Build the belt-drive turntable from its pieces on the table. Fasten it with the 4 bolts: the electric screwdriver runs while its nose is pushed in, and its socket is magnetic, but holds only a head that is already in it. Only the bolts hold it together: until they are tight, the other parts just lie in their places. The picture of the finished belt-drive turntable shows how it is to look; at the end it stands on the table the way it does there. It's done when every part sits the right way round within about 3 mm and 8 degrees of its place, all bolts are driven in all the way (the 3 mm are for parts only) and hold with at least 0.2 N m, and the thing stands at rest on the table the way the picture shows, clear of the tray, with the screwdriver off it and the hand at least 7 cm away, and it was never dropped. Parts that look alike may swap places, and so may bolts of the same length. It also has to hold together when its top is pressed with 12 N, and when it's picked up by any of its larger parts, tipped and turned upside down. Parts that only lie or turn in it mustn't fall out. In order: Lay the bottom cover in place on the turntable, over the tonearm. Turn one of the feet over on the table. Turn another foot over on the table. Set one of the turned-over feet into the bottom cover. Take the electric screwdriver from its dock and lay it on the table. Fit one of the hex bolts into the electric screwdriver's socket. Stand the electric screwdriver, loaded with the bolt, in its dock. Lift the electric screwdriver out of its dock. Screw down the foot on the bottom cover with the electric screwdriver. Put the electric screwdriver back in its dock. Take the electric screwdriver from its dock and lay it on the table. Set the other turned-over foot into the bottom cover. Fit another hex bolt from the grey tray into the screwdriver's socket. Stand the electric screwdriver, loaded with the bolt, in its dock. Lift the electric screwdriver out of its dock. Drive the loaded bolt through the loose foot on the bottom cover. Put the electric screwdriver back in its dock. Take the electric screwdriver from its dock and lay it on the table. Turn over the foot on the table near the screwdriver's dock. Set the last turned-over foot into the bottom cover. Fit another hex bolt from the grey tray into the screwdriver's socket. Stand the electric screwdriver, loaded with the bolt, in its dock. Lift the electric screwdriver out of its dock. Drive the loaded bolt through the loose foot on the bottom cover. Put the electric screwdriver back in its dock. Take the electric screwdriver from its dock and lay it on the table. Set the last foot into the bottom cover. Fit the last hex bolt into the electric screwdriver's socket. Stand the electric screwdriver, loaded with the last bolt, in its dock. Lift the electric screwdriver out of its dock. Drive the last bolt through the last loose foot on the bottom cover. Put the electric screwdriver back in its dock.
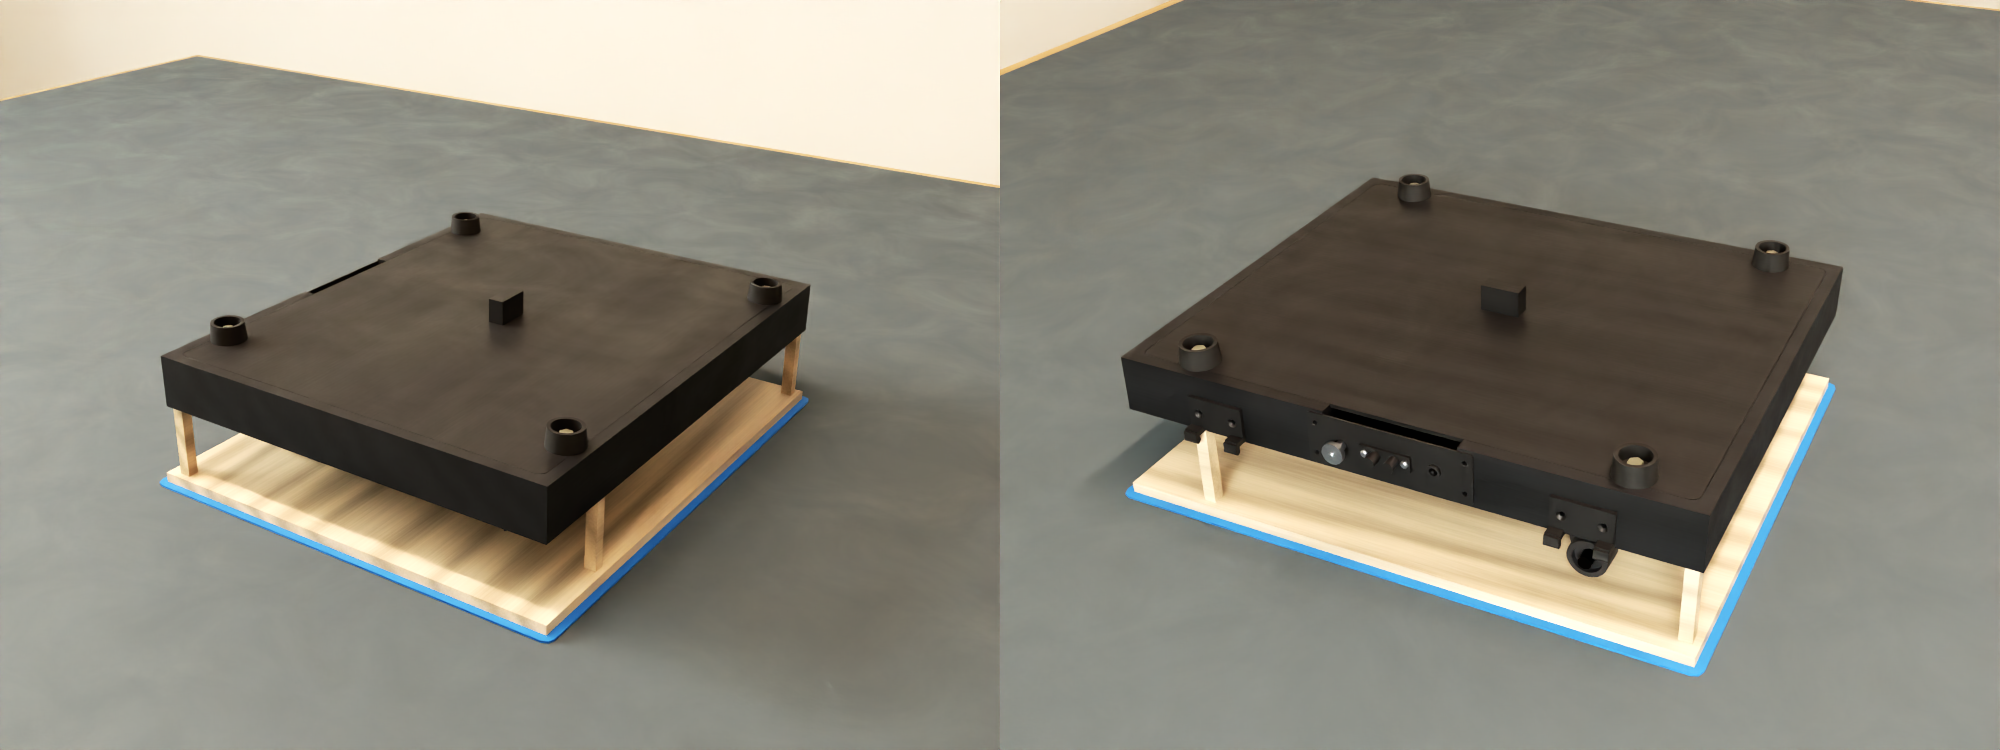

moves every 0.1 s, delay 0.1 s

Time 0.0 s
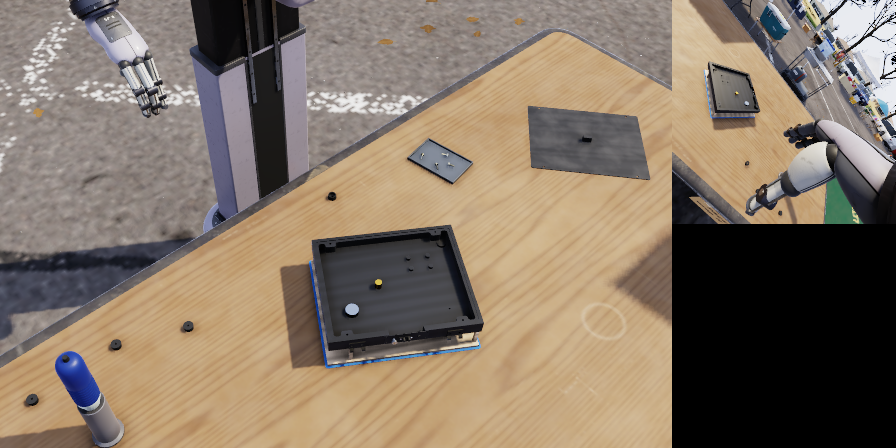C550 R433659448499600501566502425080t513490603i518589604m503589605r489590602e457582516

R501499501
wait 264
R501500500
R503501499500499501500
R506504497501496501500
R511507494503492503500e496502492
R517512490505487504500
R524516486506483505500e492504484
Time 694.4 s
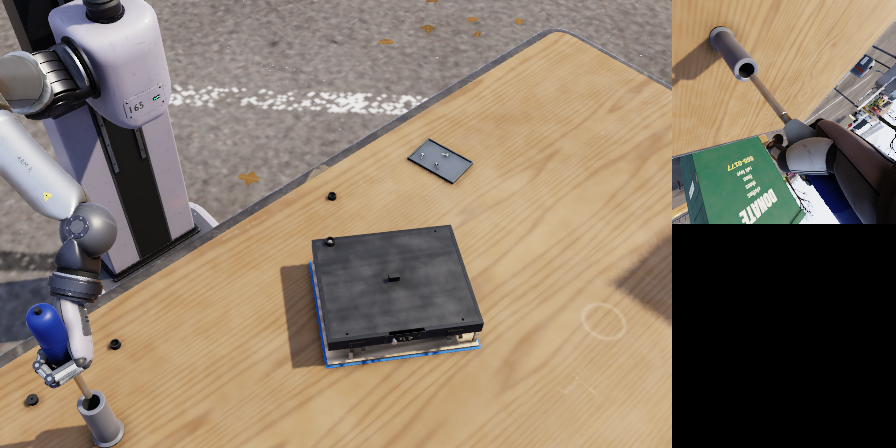C550 R409697352425531441566547441000t533551587i516530566m505529566r493525562e374652440

hold
hold
hold
Ri500508475
Ri500509476
hold
hold
Ri500508475
hold
hold
Rt495512493i500509476r501509476
Rt495511494
hold
hold
hold
Rt496512493
Rt496511494
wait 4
R500499502i500508475
R500505503499500499500i500509476
R499512504t495512493
R499523503t495511494i500508475e500506495
R500533502499500500500i500509476
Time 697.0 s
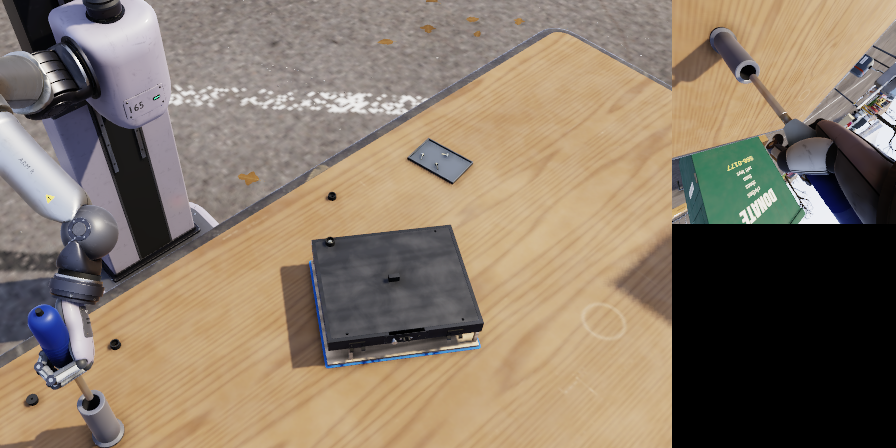C550 R409700352425531441566546441000t533551587i516530566m505529566r493525562e374652440

R500540501
R501544502t496512493i500508475e506515490
R500542503t496511494i500509476
R500539504
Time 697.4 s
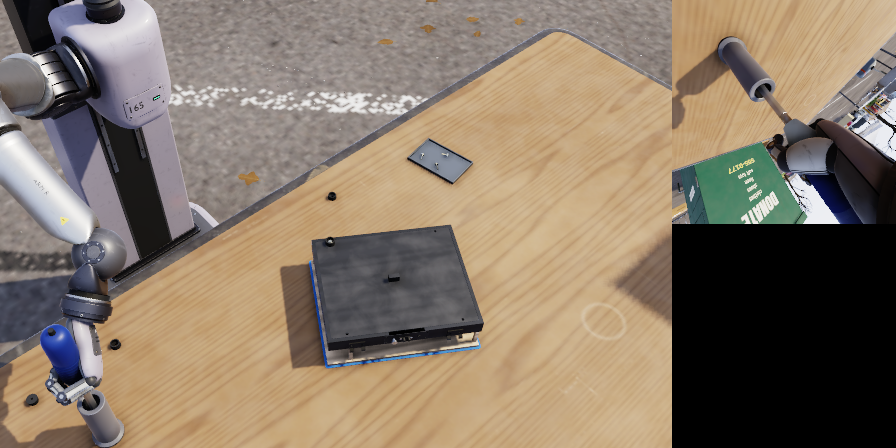C550 R409713352425530441566546440000t533551587i516530566m505529566r493525562e376656437

R500531503i500508475m501507476
R500523502i500509476
R500513502t495512493
Rt495511494i500508475
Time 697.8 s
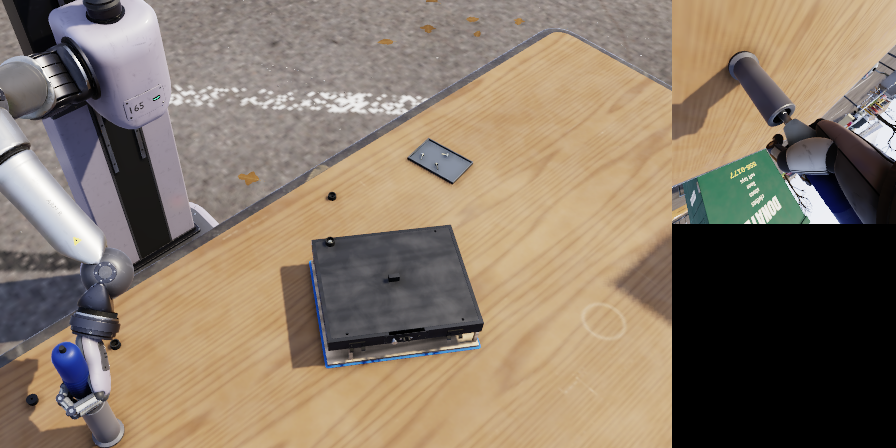C550 R409722352425530441566546440000t533551587i516530566m504529566r493525562e378659435

R500501502i500509476
hold
Ri500508475
Rt496512493i500509476
Rt496511494
Ri500508475
Ri500509476r500509476
hold
Ri500508475
Ri500509476
hold
Ri500508475
Ri500509476
hold
Ri500508475r501509476
Ri500509476
hold
Ri500508475
Ri500508476
hold
Ri500508475
Ri500508476
hold
Ri500508475
Ri500508476
hold
Ri500508475
Ri500508476
hold
Ri500508475
Ri500508476
hold
hold
Rt495511494
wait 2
R500498501
R500498500
hold
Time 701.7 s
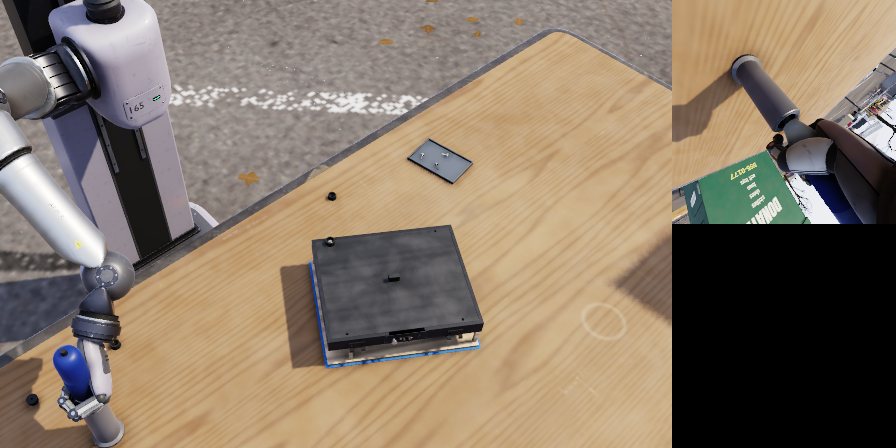C550 R409723352425530441566546440000t533551587i516530566m504529566r493525562e378659435

R500499500
R500500501i501508476
R499501501i501508475
R499501501i501508476
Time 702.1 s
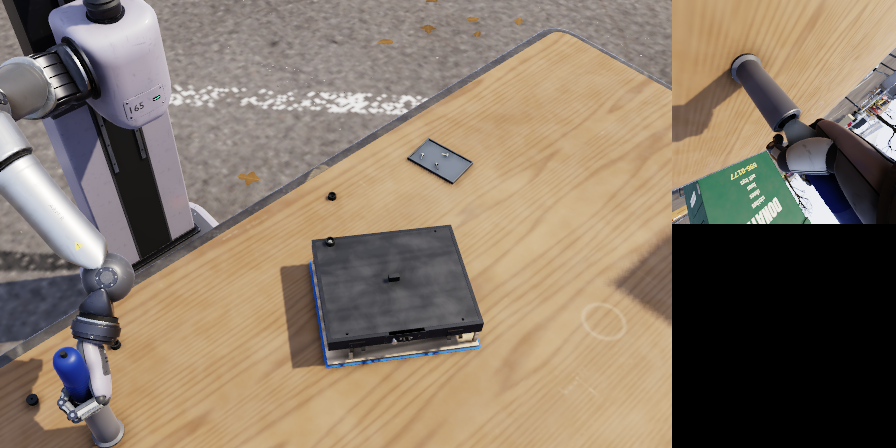C550 R408723352425530441566546440000t533551587i517530566m504529566r493525562e378660435

R500501501
R500501501
R500501502t496511494i500509476m502507476
R500502502
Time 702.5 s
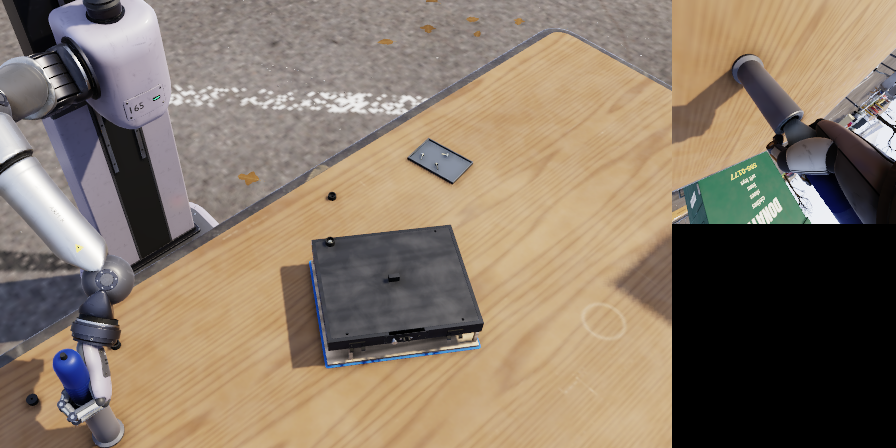C550 R408724352425530441566546440000t533551587i517530566m505529566r493525562e378660435

R500502502
hold
R501501501
hold
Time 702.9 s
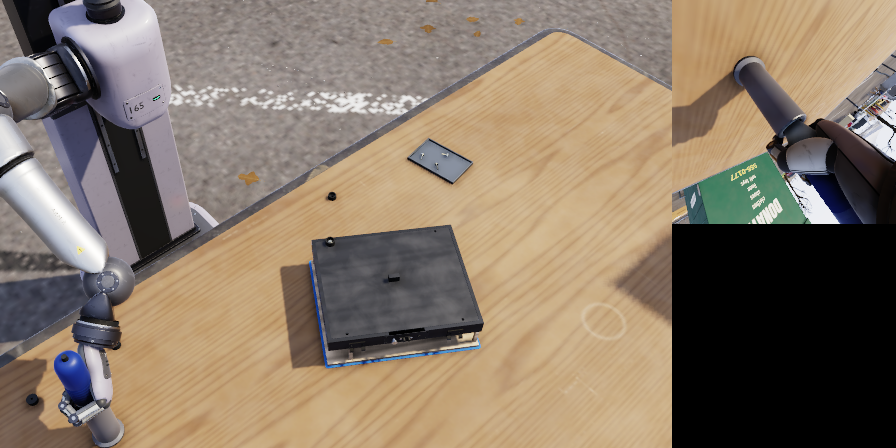C550 R408725352425530441566546440000t533551587i517530566m505529566r493525562e379661435

R500498502500500500500
hold
hold
Rm501507476
hold
hold
hold
hold
hold
Ri500509476
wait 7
Rr500509476
hold
hold
Rt495511494
hold
hold
hold
hold
hold
Rr501509476
hold
hold
hold
hold
Rt496511494i499509475
Ri499509476
hold
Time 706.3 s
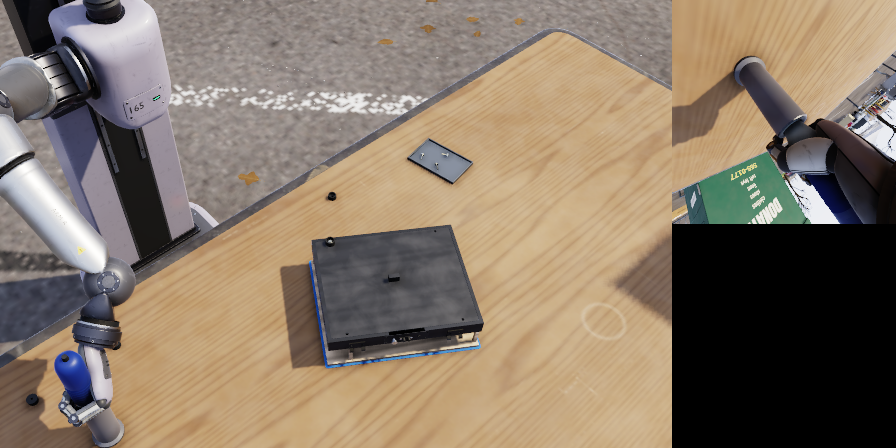C550 R408725352425530441566546440000t533551587i516530566m505529566r493525562e379661435

hold
hold
hold
Ri500508475
Ri500509476
hold
Ri500508475
Ri500509476
hold
Ri500508475
Ri500509476
hold
hold
hold
Ri500508475
Ri500508476
hold
hold
hold
hold
hold
hold
hold
Rt495511494
hold
hold
hold
hold
hold
Ri501508476
hold
hold
hold
Rt496511494
hold
Ri500509476
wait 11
Rr500509476
hold
hold
Ri500509476
hold
hold
hold
hold
Rt495511494
Rr501509476
hold
hold
hold
hold
hold
hold
hold
hold
Rt496511494
hold
hold
hold
hold
hold
hold
hold
hold
Rt497502499i500503491m500503491r499505490
Rt498501501i500501496
Rt495491509i500501513m500502499r499504494
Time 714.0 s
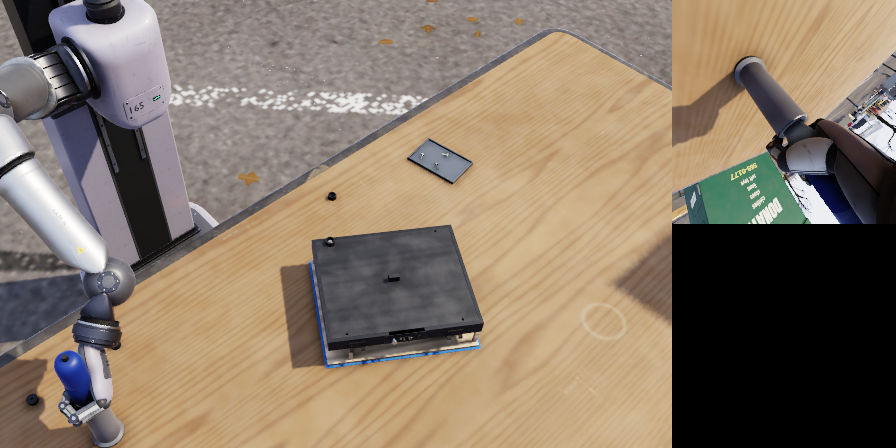C550 R408725352425530441566546440000t533549588i517531568m504530567r492526563e379661435

Rt492472517i501520534m500514523r500504512
Rt488456515i502547536m499543537r499525535
Rt488457507i501554520m499551532r497553537
Rt490471500i500535504m499540514r498552524
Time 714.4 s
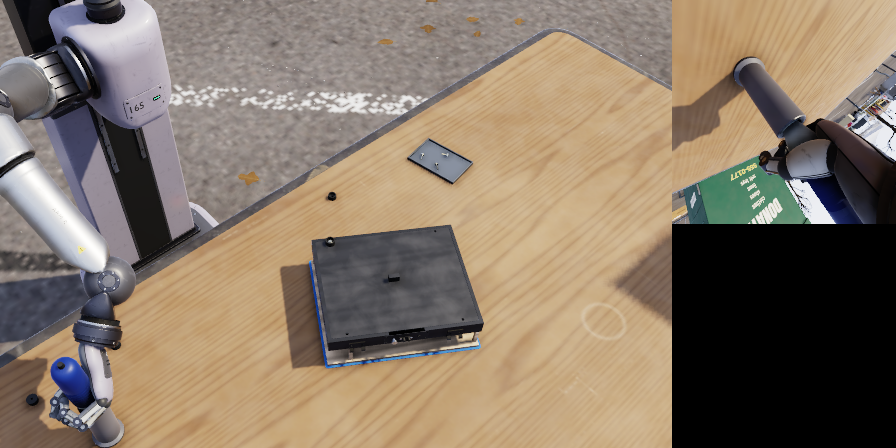C550 R409725352425530441566546440031t525514606i518562606m504555600r491539590e379661435

Rt489480495i499514498r500533505
Rt491486496i499505499m500511500r501513499
Rt492490496i500504499r500509498
Rt496493497
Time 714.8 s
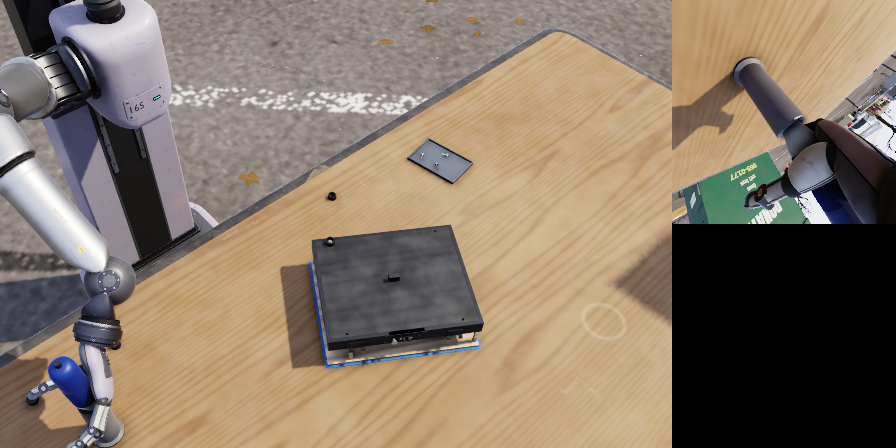C550 R409725352425530441566546441080t513487602i518587605m503586606r490584603e379661435

Rt497498499
Rt499500500r500502500
Rt500502501
Rt501503501
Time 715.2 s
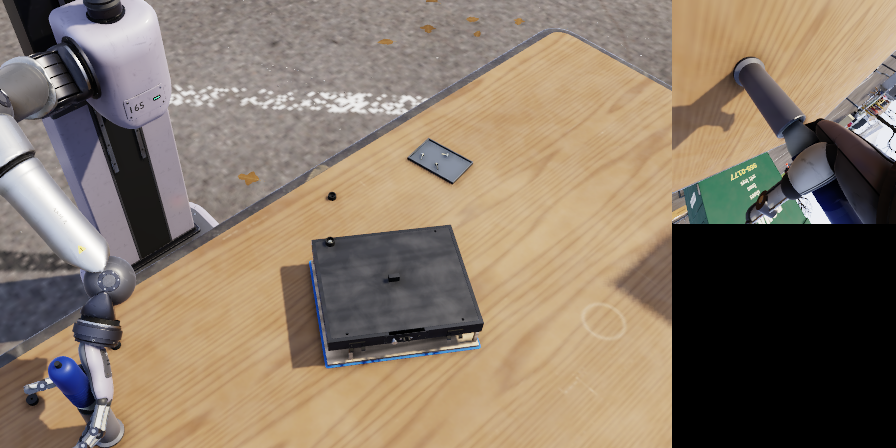C550 R409725352425530441566546440080t510485601i518589604m503589606r490590602e379661435

Rt502503501
Rt502503501
Rt502502501
Rt502503502
hold
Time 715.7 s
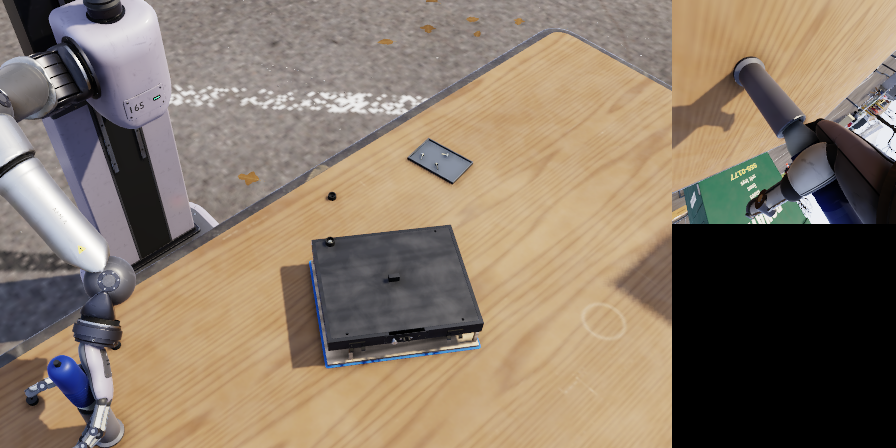C550 R408725352425530441566546440080t512488603i518589604m503589606r490590602e379661435

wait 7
Rt499500500
hold
hold
hold
hold
Rt500501500
hold
hold
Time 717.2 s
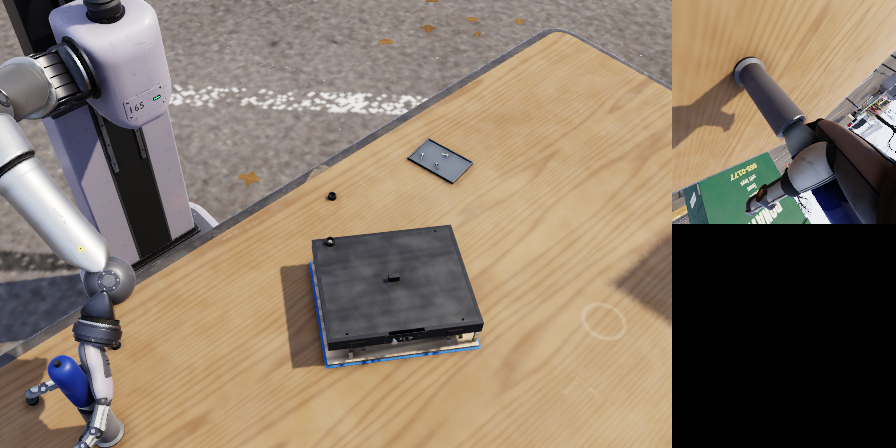C550 R408725352425530441566546441080t513491603i518589604m503589606r490590602e379661435

hold
hold
Rt500501500
hold
hold
Rt500501500
hold
hold
Rt500501500
hold
hold
Rt501501500
hold
hold
Rt500501500
hold
hold
hold
hold
hold
Rt499500500
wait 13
Rt500500501i500499500r500499500
R501498501499500499500t500505502i500491501m500491500r500490500
R502497502497501498500t500504501i500488501m500489500r500488500
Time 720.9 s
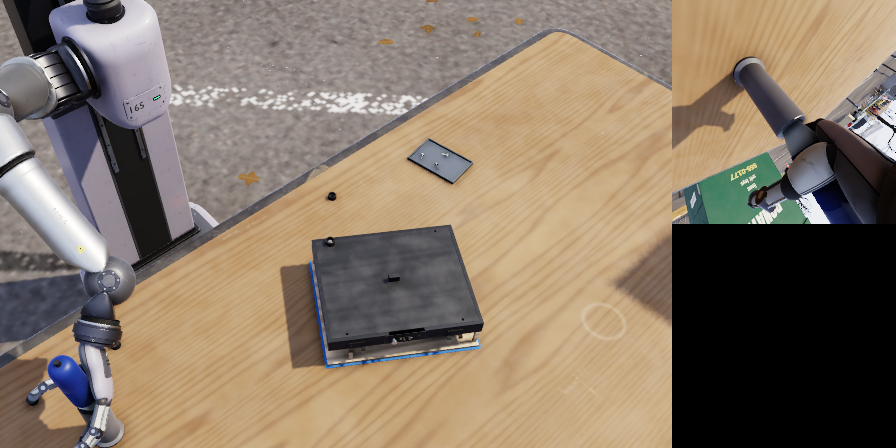C550 R408725352425530441566546440079t513495604i518586605m503587606r490587602e379661435

R505495505493501497500t499502500i500494500m500490499r500490500
R508493508490502496500t499499500i500496500m500496500
R511492511486503495500t500505501m500501500r500496500
R514491514483505494500t501521500i500489500m500496500r500499500
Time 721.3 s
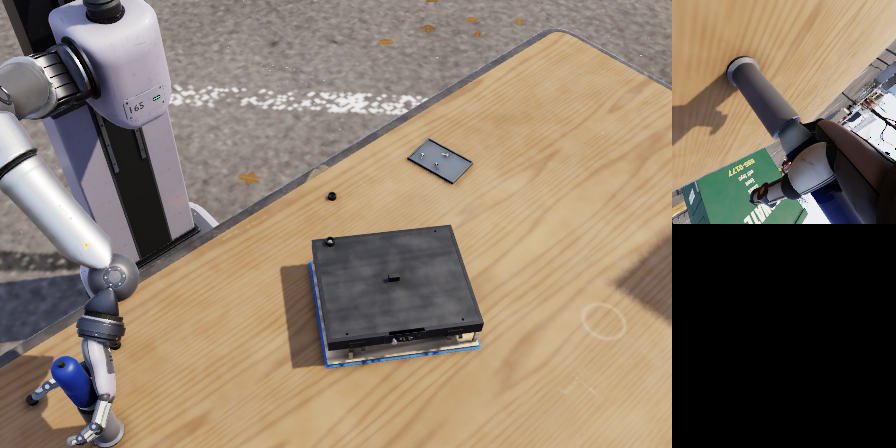C550 R410723353425528440566538435067t513498605i518577605m503578605r490577602e380659436

R516490514481505493500t502536496i499481499m500491499
R516489514480505493500t502540491i499477498m500487499
R515490513481504493500t499486499i500509500m500503500
R513491513483504494500t499471502m500507501
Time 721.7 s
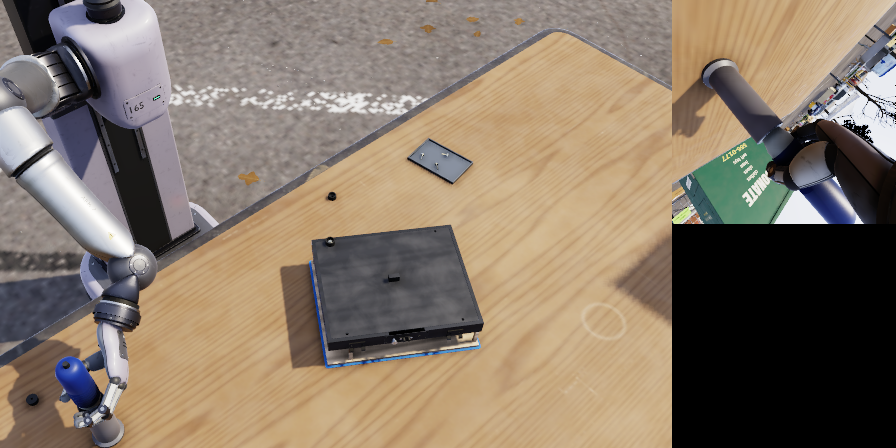C550 R414720357424521439565519426024t514528603i517560605m503569605r490577602e385659437

R513492511485503495500t499466500
R509494510487503496500t500487499
R507494508490502496500t500499500e508504499
R505495506492502497500
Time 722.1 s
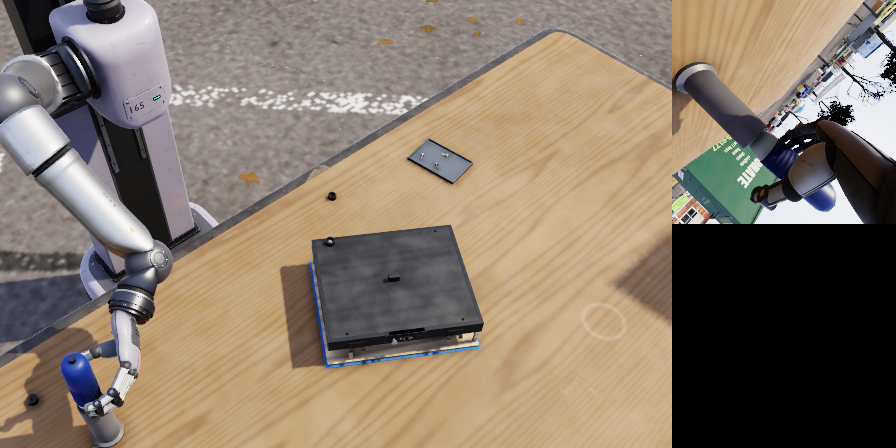C550 R417718360423516438563505423064t513499604i517576605m503577606r490577602e389659437

R504496504494502498500
hold
hold
hold
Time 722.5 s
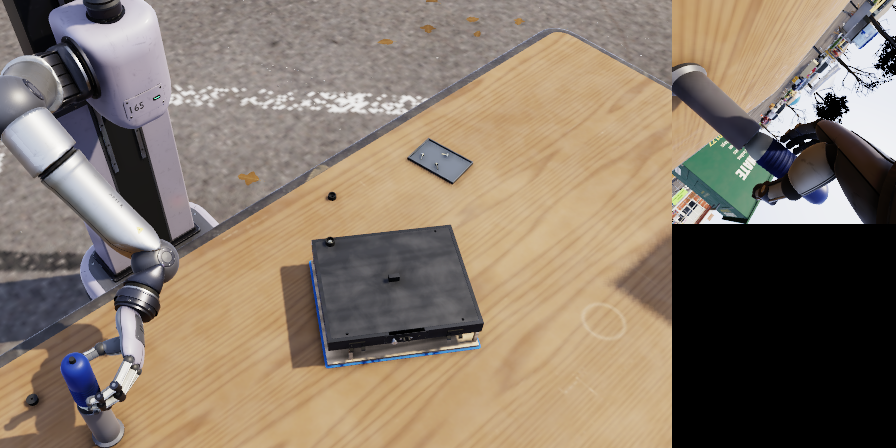C550 R418718361422515439562500421062t513501605i517576605m503577606r490577602e390660437

R500499501500500500500
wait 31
Rt500505500i500494500m500494500r500494500
Rt500511500i500488500m500488500r500488500
Rt500511500i500489500m500488500r500489500
Rt500509500i500495500m500495500r500495500
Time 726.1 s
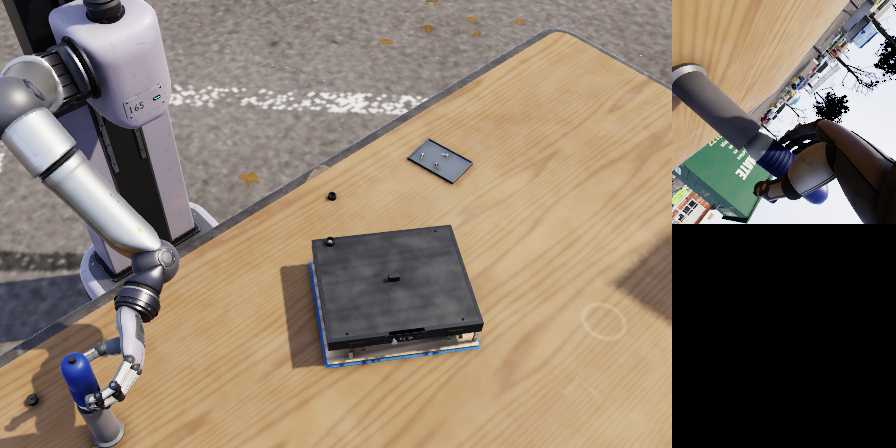C550 R418718361422515439562500421047t513508605i517568605m503568606r490568602e390660437

Rt500503500i500497500m500497500r500497500
Rt500499500i500499500m500499500
Rt500503499i500496499m500497499
Rt500511498i500493499m500496499
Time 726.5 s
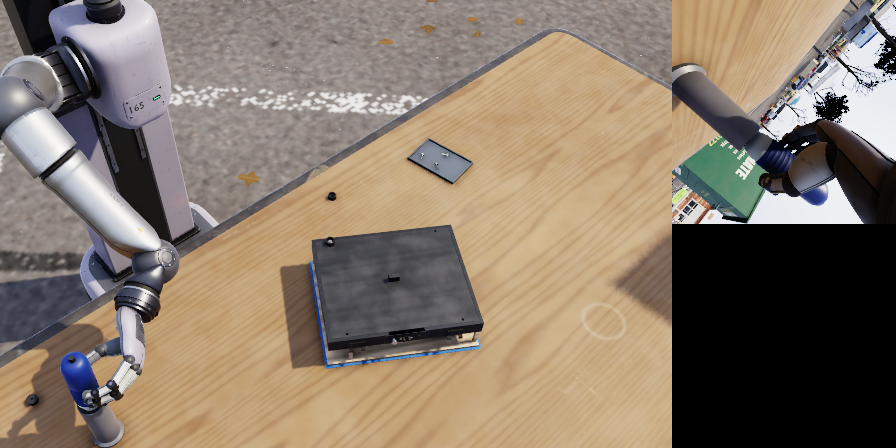C550 R418718361422515439562500421039t513513605i517564605m503564606r490565602e390660437

Ri500493499m500495499r500493500
Rt501513498i500492499m500495499
Rt501513498i500491499m500495499r500497499
Rt501516497i500490498m500494499r500497499
